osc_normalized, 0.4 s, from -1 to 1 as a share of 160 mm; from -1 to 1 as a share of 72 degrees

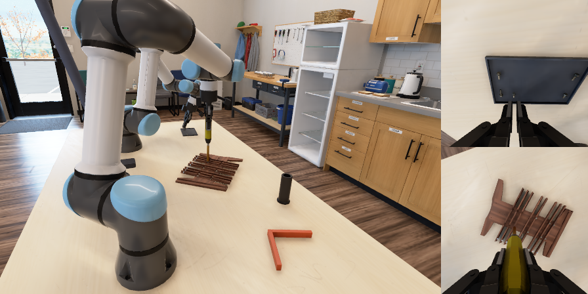R 399 68 208, 0 -1 -100, -30 -95 0, 29. L 432 617 46, -37 4 -93, -11 -99 0, 6. Camera 39 -926 521, 36 85 -37, 92 -38 3

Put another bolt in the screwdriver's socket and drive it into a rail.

[-0.001, 0.001, -0.063, 0.000, 0.000, 0.000, 0.56, 0.000, 0.000, 0.000, 0.000, 0.000, 0.000, 0.81]
